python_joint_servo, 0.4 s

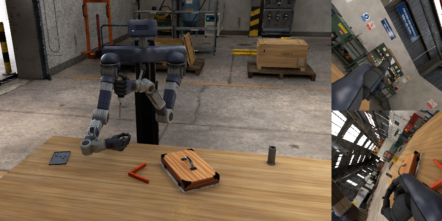R joints 12 43 -12 32 102 -105 -8, 499 -55 164, -70 69 15, 70 71 -1, 0, tips 18 39 106, 20 51 108, 7 45 63, -10 43 56, -22 42 51. L joints -23 43 -4 95 25 -37 76, 564 -131 485, 17 -97 19, -97 -20 -12, 0, tips 64 -96 79, 21 -40 76, 5 -38 76, -11 -35 74, -29 -46 76. Torso joints 552. Base. Camera 2188 179 946, -93 -2 -35, -2 100 -1
right.servo_j([0.209, 0.755, -0.217, 0.561, 1.779, -1.824, -0.143])
right.gripper.move(0.000)
right.move_thumb(0.018, 0.039, 0.106)
right.move_index(0.020, 0.051, 0.108)
right.move_middle(0.007, 0.045, 0.063)
right.move_ring(-0.010, 0.043, 0.056)
right.move_little(-0.022, 0.042, 0.051)
left.servo_j([-0.409, 0.758, -0.064, 1.665, 0.442, -0.652, 1.335])
left.gripper.move(0.000)
left.move_thumb(0.064, -0.096, 0.079)
left.move_index(0.021, -0.040, 0.076)
left.move_middle(0.005, -0.038, 0.076)
left.move_ring(-0.011, -0.035, 0.074)
left.move_little(-0.029, -0.046, 0.076)
torso.move(0.552)
base.move(0.000, 0.000, 0.000)

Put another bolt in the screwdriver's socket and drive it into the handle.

right.servo_j([0.208, 0.746, -0.212, 0.572, 1.784, -1.818, -0.120])
right.move_thumb(0.018, 0.043, 0.104)
right.move_index(0.020, 0.047, 0.106)
right.move_middle(0.007, 0.045, 0.062)
right.move_ring(-0.010, 0.044, 0.055)
right.move_little(-0.021, 0.042, 0.050)
left.servo_j([-0.407, 0.761, -0.065, 1.667, 0.441, -0.659, 1.334])
left.move_index(0.021, -0.042, 0.072)
left.move_middle(0.005, -0.040, 0.069)
left.move_ring(-0.011, -0.037, 0.067)
left.move_little(-0.029, -0.046, 0.074)
